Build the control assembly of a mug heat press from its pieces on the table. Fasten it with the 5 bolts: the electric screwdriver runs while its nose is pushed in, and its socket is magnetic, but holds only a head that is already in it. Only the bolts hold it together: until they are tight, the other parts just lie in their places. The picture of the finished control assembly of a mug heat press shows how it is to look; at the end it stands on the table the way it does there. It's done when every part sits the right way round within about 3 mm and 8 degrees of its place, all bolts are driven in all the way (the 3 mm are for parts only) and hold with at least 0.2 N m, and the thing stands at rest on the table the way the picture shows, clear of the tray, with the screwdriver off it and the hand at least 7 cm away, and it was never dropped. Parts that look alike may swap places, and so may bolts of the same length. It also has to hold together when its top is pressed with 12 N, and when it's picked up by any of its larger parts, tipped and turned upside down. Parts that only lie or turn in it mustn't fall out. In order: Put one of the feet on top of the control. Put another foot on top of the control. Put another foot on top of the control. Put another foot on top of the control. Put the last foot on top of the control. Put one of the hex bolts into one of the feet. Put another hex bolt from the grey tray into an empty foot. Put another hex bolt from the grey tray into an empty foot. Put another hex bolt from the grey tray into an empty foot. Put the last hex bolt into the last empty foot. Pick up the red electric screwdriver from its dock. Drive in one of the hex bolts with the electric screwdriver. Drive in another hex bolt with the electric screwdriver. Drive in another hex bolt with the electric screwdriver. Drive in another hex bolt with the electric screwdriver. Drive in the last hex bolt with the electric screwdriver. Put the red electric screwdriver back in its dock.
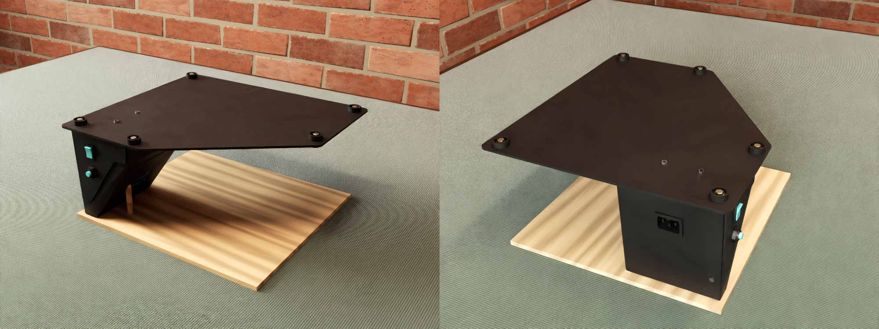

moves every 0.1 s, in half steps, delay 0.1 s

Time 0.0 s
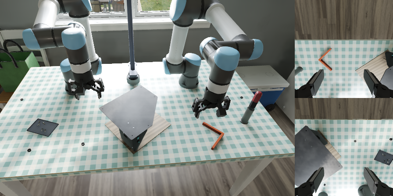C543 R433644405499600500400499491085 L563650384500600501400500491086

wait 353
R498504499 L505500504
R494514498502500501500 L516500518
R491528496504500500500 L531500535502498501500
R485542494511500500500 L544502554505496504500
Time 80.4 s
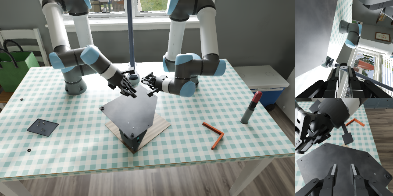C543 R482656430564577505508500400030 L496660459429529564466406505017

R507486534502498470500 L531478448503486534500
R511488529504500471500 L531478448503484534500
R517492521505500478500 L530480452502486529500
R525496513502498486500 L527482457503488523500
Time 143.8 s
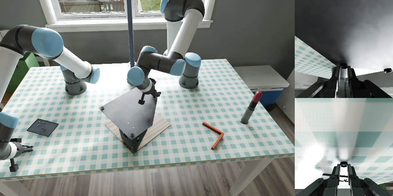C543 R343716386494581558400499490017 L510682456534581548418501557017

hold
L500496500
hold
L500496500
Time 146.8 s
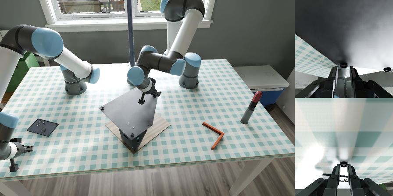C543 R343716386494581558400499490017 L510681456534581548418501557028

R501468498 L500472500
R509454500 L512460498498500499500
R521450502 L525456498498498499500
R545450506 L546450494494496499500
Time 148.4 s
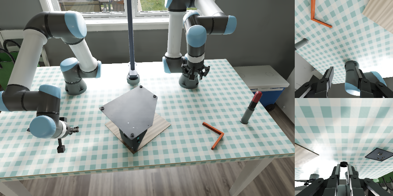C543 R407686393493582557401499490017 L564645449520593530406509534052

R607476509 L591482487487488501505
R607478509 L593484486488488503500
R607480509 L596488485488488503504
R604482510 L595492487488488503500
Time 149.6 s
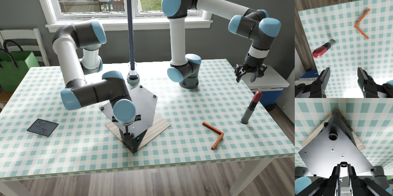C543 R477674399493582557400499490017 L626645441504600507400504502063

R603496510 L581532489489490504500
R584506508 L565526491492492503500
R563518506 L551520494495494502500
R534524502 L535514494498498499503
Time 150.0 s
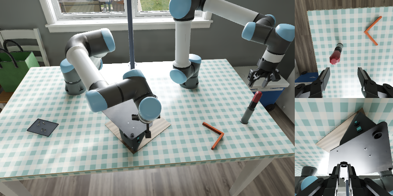C543 R497674401493582557400499490017 L642651439500600501400500495063

R513526501 L524510495500500500503
R501520498 L516506498500500500495
R499512497 L511504500
R498506499 L505502498
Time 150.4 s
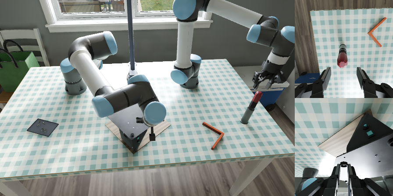C543 R501678401494582557400499490017 L648653438499600501400499494061

hold
R500500500
hold
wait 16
R498502499497500501500
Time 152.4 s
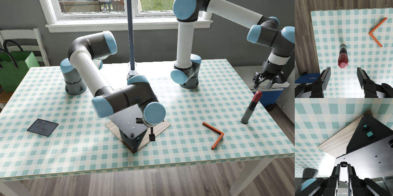C543 R501679401494582557400499490017 L648654438499600501400499495060

R498504499
R500504500
R500506500
R500506500
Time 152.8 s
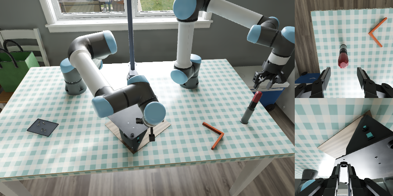C543 R500680401493582556400499491017 L648654438499600501400499495060

hold
R500504500
R500504500
R500504500
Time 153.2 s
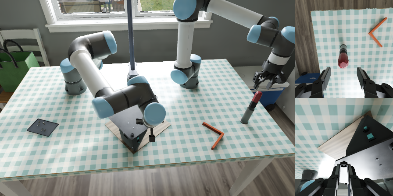C543 R500681401493582556400499490017 L648654438499600501400499495060

R500504500
R500504500
R500504500
R500504500
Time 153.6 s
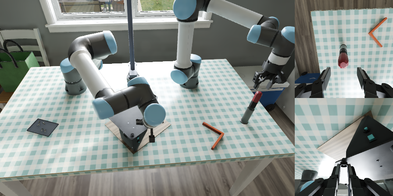C543 R500682401493582556400498490017 L648654438499600501400499495060

R500504500
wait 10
R500506500500500500514
R500504500500500500511
hold
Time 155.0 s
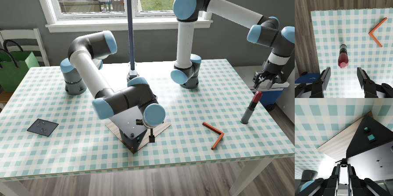C543 R500682401494582556400499490019 L648654438499600501400499495060

R500502500499500502500
R500498500
R500496500
hold
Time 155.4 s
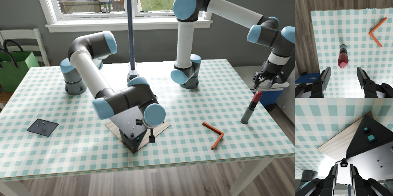C543 R500682401493582556400498491028 L648654438499600501400499495060

hold
hold
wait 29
R500494500
R500478500
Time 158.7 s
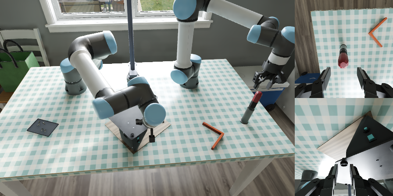C543 R500681401493582556400498491028 L648654438499600501400499495060

R488466502
R465464505498500499500
R440470507496502500500
R416482512491502500500
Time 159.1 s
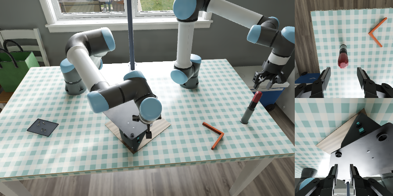C543 R495675402494583555400499491028 L648654438499600501400499495060

R400492515489502500503
R393492515488502502503
R396494514487502501497
R396498514487502501500
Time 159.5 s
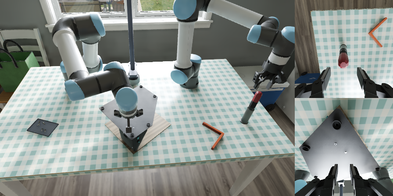C543 R473673405494587549400498493028 L648654438499600501400499494060

R396502514487502501495
R396506514487502501500
R394508513487502501500
R397510512487502501500
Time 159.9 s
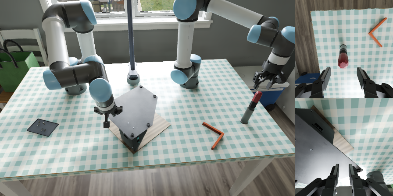C543 R450674408496591541400498495023 L648654438499600501400499495060

R397514512486502503497
R396518514488502503500
R398520515488502502500
R398522515487502501500
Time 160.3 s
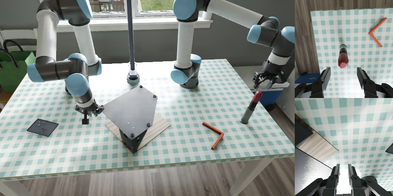C543 R427677411496594533400497497020 L648654438499600501400499495060

R396522514487502501497
R398524515488502502500
R399526513487502501500
R399528513487502501500
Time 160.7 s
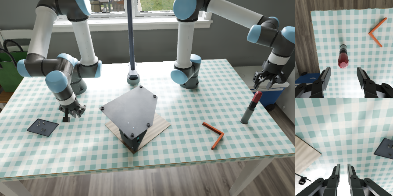C543 R405683415498597524400498500017 L648654438499600501400499495060

R399528513488504502500
R401530512488504503500
R401534512486502503503
R401538512487502501503
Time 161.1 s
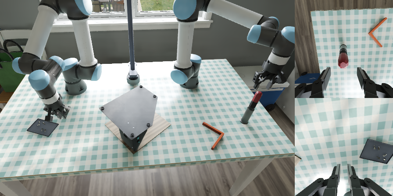C543 R383689418498599515400498503016 L648654438499600501400499495060

R404542511488502502496
R406544511488502502500
R408544512488502502500
R413544510488502502500
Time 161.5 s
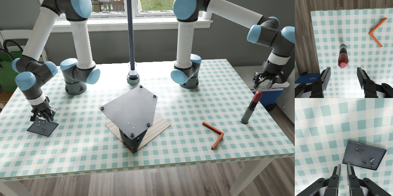C543 R362699421500600507400499505014 L648654438499600501400499495060

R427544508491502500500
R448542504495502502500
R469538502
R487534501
